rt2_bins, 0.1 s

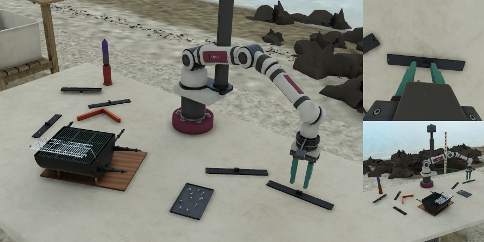R 131 533 45, 0 0 -100, -10 99 0, 32. Camera 1178 902 839, -68 -55 -49, -64 77 1

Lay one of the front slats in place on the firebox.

0 129 130 124 128 128 128 152
